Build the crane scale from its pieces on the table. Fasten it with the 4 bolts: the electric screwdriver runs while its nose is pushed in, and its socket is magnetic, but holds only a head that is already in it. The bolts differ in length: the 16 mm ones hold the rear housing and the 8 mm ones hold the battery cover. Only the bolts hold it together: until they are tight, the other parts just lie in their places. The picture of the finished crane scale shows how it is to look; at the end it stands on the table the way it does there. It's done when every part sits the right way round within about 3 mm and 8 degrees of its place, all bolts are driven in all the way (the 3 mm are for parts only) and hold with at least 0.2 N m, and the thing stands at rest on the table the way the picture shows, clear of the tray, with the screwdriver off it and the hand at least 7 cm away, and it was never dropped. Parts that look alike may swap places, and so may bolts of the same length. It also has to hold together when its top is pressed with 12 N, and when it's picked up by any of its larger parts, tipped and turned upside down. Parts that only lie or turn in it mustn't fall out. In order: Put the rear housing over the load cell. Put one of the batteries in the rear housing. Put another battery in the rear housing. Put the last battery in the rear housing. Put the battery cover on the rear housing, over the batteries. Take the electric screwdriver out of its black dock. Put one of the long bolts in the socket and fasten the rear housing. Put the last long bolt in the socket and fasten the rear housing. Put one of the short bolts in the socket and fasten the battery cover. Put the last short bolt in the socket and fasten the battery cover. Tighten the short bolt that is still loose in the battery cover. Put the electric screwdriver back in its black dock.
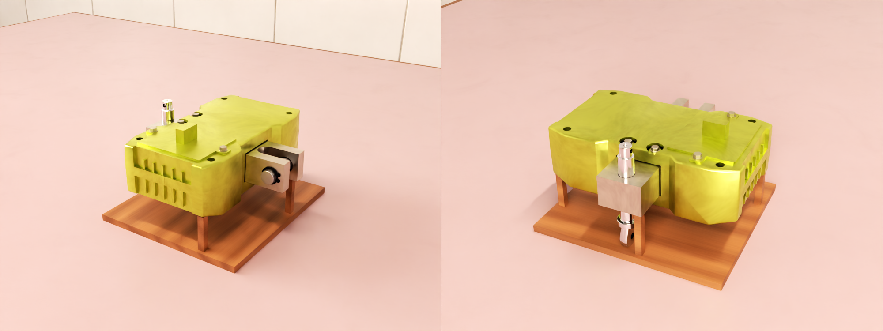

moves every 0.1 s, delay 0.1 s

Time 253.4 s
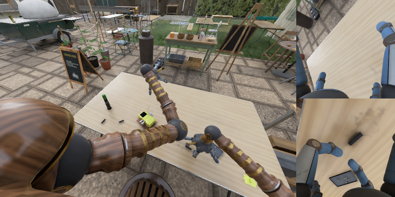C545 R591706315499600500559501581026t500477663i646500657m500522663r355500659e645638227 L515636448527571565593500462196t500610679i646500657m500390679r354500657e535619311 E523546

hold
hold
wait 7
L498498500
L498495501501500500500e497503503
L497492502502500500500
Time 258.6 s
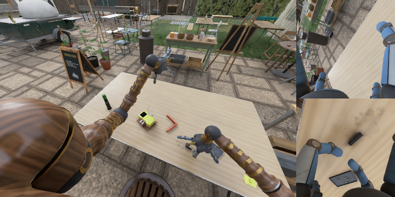C545 R592706315499600500559500581026t500477663i646500657m500522663r355500659e646638226 L530611453535557574584515448196t500610679i646500657m500390679r354500657e449641347 E523546

L488518496494496498500e479496502
L488519496494496498500e480496502
L488519496495497499500e481497501
L488518495495497499500e482497501
L488517495495497499500e484497501
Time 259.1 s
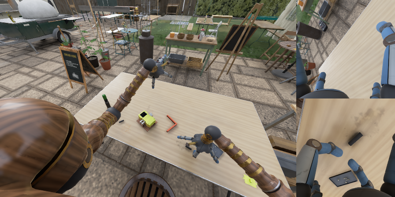C545 R592706315499600500559500581026t500477663i646500657m500522663r355500659e646638226 L524622451532563571588507454196t500610679i646500657m500390679r354500657e437640347 E523546

L489516495495497499500e486497500
L490515495495497499500e488497500
L491514495496497500500e489497500
L491513496497497500500e490497500
L492510497497498500500
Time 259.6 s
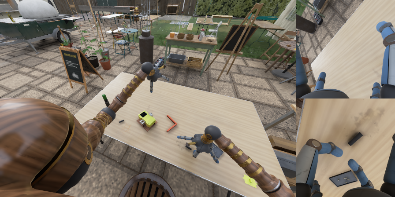C545 R592706315499600500559500581026t500477663i646500657m500522663r355500659e646638226 L518631449529568567591502459196t500610679i646500657m500390679r354500657e429639346 E523546

L494508497497499500500e494498501
L495506497498499499500
L496504498499499499500e496498501
L498502498499499500500
hold
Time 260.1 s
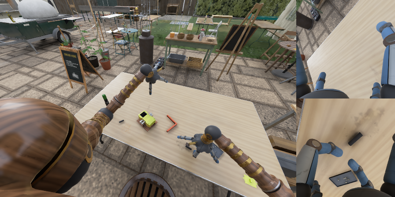C545 R592706315499600500559500581026t500477663i646500657m500522663r355500659e646638226 L515636448528570566592499462196t500610679i646500657m500390679r354500657e425639345 E523546

hold
hold
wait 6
L500498499e493492505
Le487485508
L498499499e487486507
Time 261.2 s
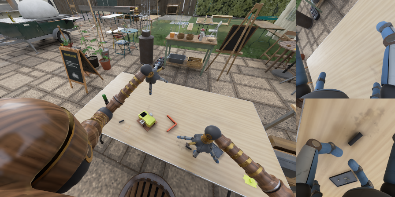C545 R592706315499600500559500581026t500477663i646500657m500522663r355500659e646638226 L515636448527571565593499462196t500610679i646500657m500390679r354500657e424638347 E523546

hold
L499500498
hold
hold
hold
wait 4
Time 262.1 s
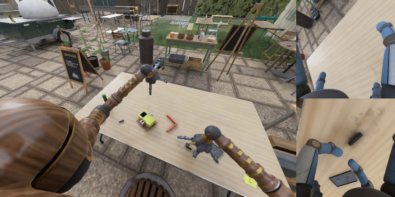C545 R592706315499600500559500581026t500477663i646500657m500522663r355500659e646638226 L515636447527571565593499462196t500610679i646500657m500390679r354500657e420635348 E523546

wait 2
L494500496499501501500
L484501489497502503500e489497499
L474501481496504506500
L466501473494506508500
L461503468492507508500e475498491
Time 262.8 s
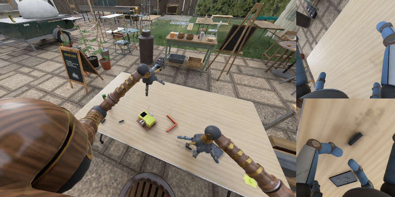C545 R592706315499600500559500581026t500477663i646500657m500522663r355500659e646638226 L507637442525575561591504458196t500610679i646500657m500390679r354500657e416634346 E523546

L457503468491507509500
L456503469491507509500e473494490
L456503469491507509500
L456503468491507508500e475495488
L458504467490507508500e468487490
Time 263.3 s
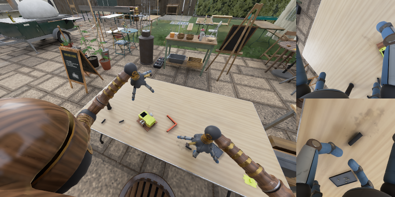C545 R592706315499600500559500581026t500477663i646500657m500522663r355500659e646638226 L484639424520586547583511446196t500610679i646500657m500390679r354500657e401634339 E523546

L458503466490507508500e455470492
L457503466490508508500e446457491
L456503467490508507500e445449488
L456504467489508507500e451452485
L458504467489508507500e458455482
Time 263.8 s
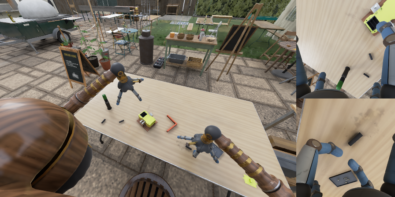C545 R592706316499600500559500581026t500477663i646500657m500522663r355500659e646638226 L461642406512594531573512433196t500610679i646500657m500390679r354500657e376619331 E523546

L459504467489508506500e467466480
L459502467489509505500e470467478
L458502467489509505500e471466477
L458502468490508505500
L459504469490508505500e481482476
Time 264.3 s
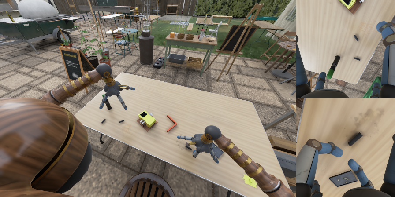C545 R592706316499600500559500581026t500477663i646500657m500522663r355500659e646638227 L438644388505599512560507420196t500610679i646500657m500390679r354500657e356599318 E523546

L465504474491507504500e482471480
L473502482493505503500e486470487
L483500488495503502500
hold
hold
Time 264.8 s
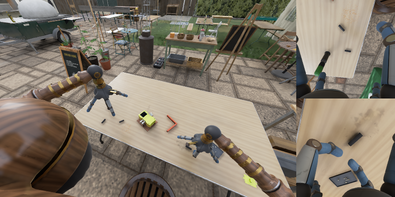C545 R592706316499600500559500581026t500477663i646500657m500522663r355500659e647638227 L424646378501600500552499414196t500610679i646500657m500390679r354500657e348588307 E523546

hold
hold
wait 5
L500500499t500498500m500502500
L500505498t500495500m500505500
L501513498t500493500m500507500
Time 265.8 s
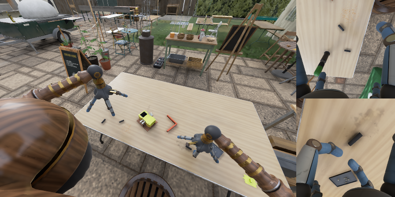C545 R592706316499600500559500581026t500477663i646500657m500522663r355500659e646638227 L423646378500600499552499414196t500608679i646500657m500392679r354500657e348588307 E523546

L501520498t500489500m500510500
L500525499t500490500m500511500
L500528499t500492500m500511500e503513498
L501529499t500495500m500511500
L502530498t500495500m500511500
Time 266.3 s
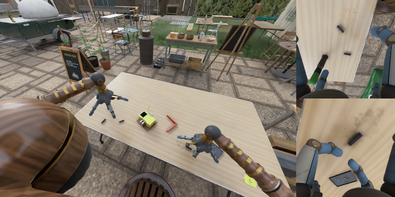C545 R592706316499600500559500581026t500477663i646500657m500522663r355500659e647638227 L423660378500600499552499414167t500594679i646500657m500407679r354500657e349595305 E523546

L501530498t500494500m500511500
L500530499t500493500m500511500e504513498
L500530499t500492500m500511500
L501529498t500492500m500512500
L502529498t500492500m500512500
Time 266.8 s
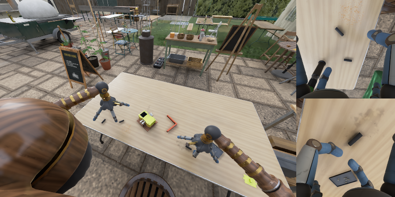C545 R592706316499600500559500581026t500477663i646500657m500522663r355500659e646638227 L424677378501600499552499414140t500584679i646500657m500424679r354500657e351603303 E523546

L501529498t500492500m500512500
L500530499t500492500m500512500e505513499
L500530499t500492500m500512500
L502530499t500491500m500512500
L501528499t500489500m500513500
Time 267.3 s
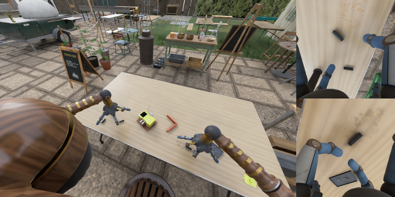C545 R592706316499600500559500581026t500477663i646500657m500522663r355500659e646638227 L424694378501600499552499414110t500571679i646500657m500442679r354500657e353611302 E523546

L500526499t500488500m500513497
L500521498t500488500m500513492e504508500
L500514499t500487500m500512489
L500506499t500487499m500512487
L501501499t500487494m500511491
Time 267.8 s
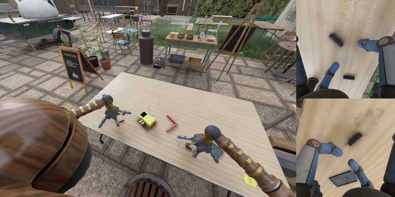C545 R592706316499600500559500581026t500477663i646500657m500522663r355500659e646638227 L424706378500600499552499414070t500552679i646500657m500462670r354500657e356617301 E523546

Lt500487488m500510495
Lt500489487m500509498
Lt500489490
Lt500490495m500504500
hold
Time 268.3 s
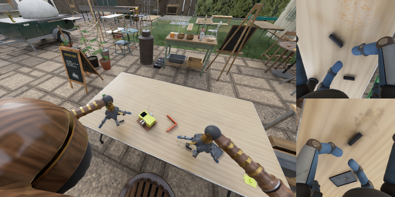C545 R592706316499600500559500581026t500477663i646500657m500522663r355500659e646638227 L424706378500600499552499414037t500532664i646500657m500475663r354500657e356617301 E523546

Lt500495499
Lt500496500m500501500
L500499499t500496500
Lt500501498i499500501m500505497r501500501
Lt500499500i500500501m500501500r500500501
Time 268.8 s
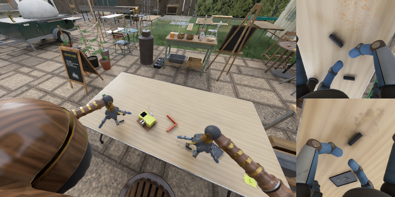C545 R592706316499600500559500581026t500477663i646500657m500522663r355500659e646638227 L424706378500600499552499414027t500524663i646500657m500477663r354500657e356617301 E523546

Lt500499500m500499500
hold
hold
Lt500499500i502500498r499500499
Li502500498
Lr498500498
hold
Li503500497
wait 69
L504501500
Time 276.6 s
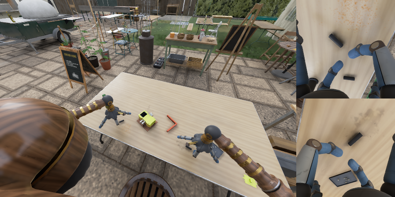C545 R592706316499600500559500581026t500477663i646500657m500522663r355500659e646638227 L424706378500600499552499414026t500523663i644500660m500477663r356500659e356617300 E523546

L511505504501501500500
L518510507501502500500
L521514509500502501500
L518515508500502501500
L511513505
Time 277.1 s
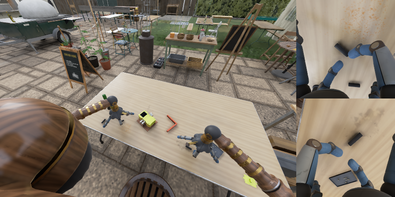C545 R592706316499600500559500581026t500477663i646500657m500522663r355500659e646638227 L431712382500600499550499413026t500523663i644500660m500477663r356500659e360620306 E523546

L505510501
L502507499
L501504499
L500502499
L500502499
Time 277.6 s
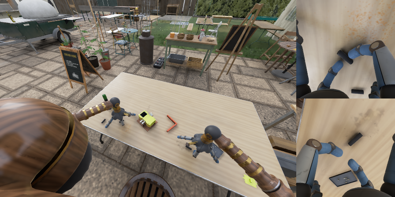C545 R592706316499600500559500581026t500477663i646500657m500522663r355500659e646638227 L433716383500600500549500413026t500523663i644500660m500477663r356500660e363624308 E523546

hold
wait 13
Li502500498r498500498
Lt500495500m500505500
hold
Lt500495500
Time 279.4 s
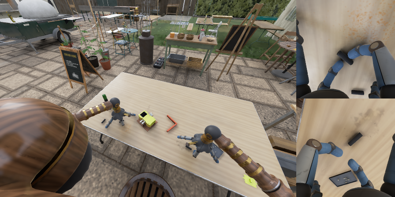C545 R592706316499600500559500581026t500477663i646500657m500522663r355500659e646638227 L433717383500600500549500413022t500520663i643500660m500479663r357500660e364624308 E523546

Lt500495500m500505500
Lt500495500m500505500
Lt500495500m500505500
Lt500495500m500505500
Lt500499499m500502498
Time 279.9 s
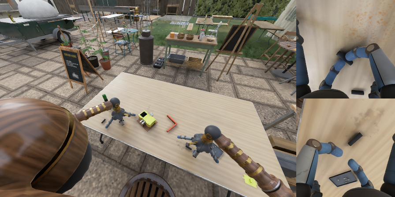C545 R592706316499600500559500581026t500477663i646500657m500522663r355500659e646638227 L433717383500600500549500413008t500513663i643500661m500485663r357500660e364624308 E523546

Lt500498498i501500499m500505496r499500499
Lt500497496i497500503m500508493r504500503
Lt500496496i493500506r507500506
Lt500495496i491500507m500508495r508500506
Lt500495497i492500506r506500504
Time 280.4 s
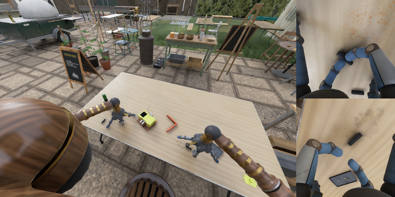C545 R592706316499600500559500581026t500477663i646500657m500522663r355500659e646638227 L433717383500600500549500413007t500512662i638500664m500486662r364500666e364624308 E523546

Li494500504r505500503
Li495500503r507500504
Li495500503r508500505
Li493500505r508500505
L501497499i492500505r508500505e500496504
L501490499i493500504r508500505
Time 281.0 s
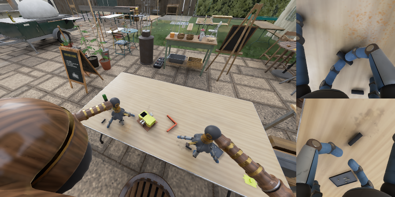C545 R592706316499600500559500581026t500477663i646500657m500522663r355500659e646638227 L433717383500600500549500413007t500512662i632500669m500486663r370500670e363624308 E523546

L500485499i498500501m500508494r507500504
L500482499i497500501
L500484499i496500502
L500491499r502500501
Li495500502r502500501
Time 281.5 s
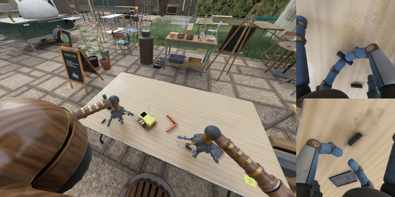C545 R592706316499600500559500581026t500477663i646500657m500522663r355500659e646638227 L433710383500600500549500413007t500512662i624500674m500486663r378500675e362621309 E523546

L501499500i496500502r502500501
Li496500502
Li496500502r502500500
Li497500501
Lr502500501
Lr503500501
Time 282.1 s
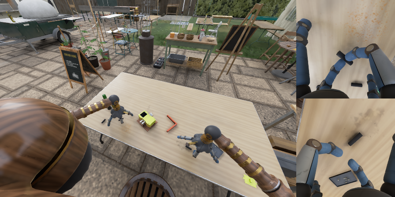C545 R592706316499600500559500581026t500477663i646500657m500522663r355500659e646638227 L433709383500600500549500413007t500512662i616500677m500486663r382500676e362620309 E523546

hold
hold
hold
hold
hold
hold
hold
hold
hold
hold
Lt500496497
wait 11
L502496499
L508486500
L516475502
L524467503e506490522
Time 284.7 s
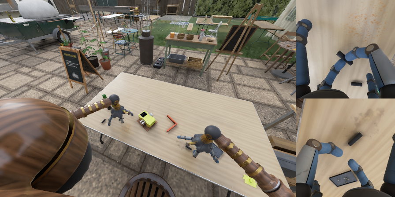C545 R592706316499600500559500581026t500477663i646500657m500522663r355500659e646638227 L435707383500600500549500413007t500512662i616500677m500486663r385500677e362620310 E523546

L530463504
L535466506499498501500
L539473506498495501500
L545482507498492501500e530501538
L549490508498490502500
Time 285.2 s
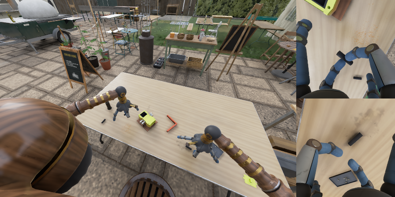C545 R592706316499600500559500581026t500477663i646500657m500522663r355500659e646638227 L454689386499600498554499416007t500512662i616500677m500486663r385500677e372616328 E523546

L551496508498489503500
L551501507498489503500e545508535
L546507506499491503500
L537512505500493502500
L526516503
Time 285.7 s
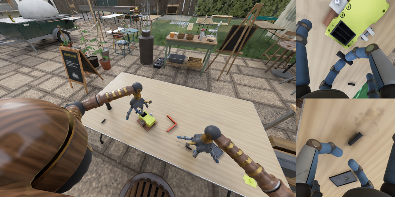C545 R592706315499600500559500581026t500477663i646500657m500522663r355500659e646638227 L477689391494600494568499427007t500512662i616500677m500486663r385500677e390620343 E523546

L515514502
L506507501
hold
hold
hold
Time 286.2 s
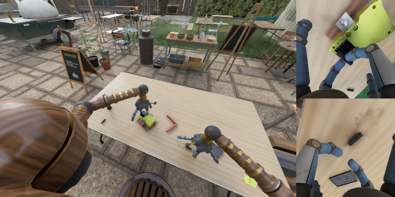C545 R592706315499600500559500581026t500477663i646500657m500522663r355500659e646638226 L485695392494600494570500429007t500512662i616500677m500486663r385500677e398623346 E523546

hold
Lm500509494
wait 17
L500501499
L500504499e502499502
L500506499m500509493
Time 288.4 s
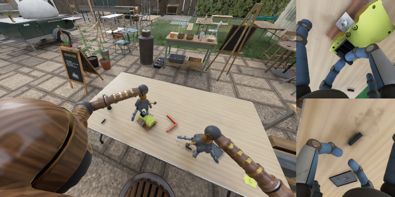C545 R592706315499600500559500581026t500477663i646500657m500522663r355500659e646638226 L485695392494600494570500429007t500512662i616500677m500486663r385500677e398623346 E523546

L500506500
L501504500
L501501500
L501499500502500497500
L500500500505500494500
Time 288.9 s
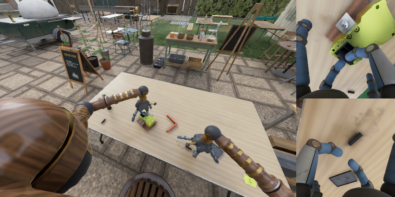C545 R592706315499600500559500581026t500477663i646500657m500522663r355500659e646638226 L486698392494600494570500429007t500512662i616500677m500486663r385500677e398624346 E523546

L499500499506500495500
Lt500496498m500507495
L500499499501500499500
L500500499
hold
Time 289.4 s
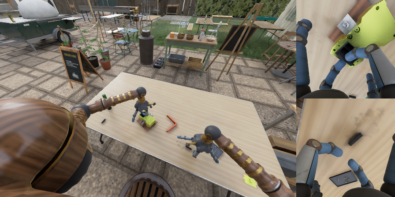C545 R592706316499600500559500581026t500477663i646500657m500522663r355500659e646638227 L486698393500600500570500429005t500512662i616500677m500487662r385500677e394626342 E523546

hold
Lt500496497
hold
Lt500498499m500503498
Lt500501500m500499500
hold
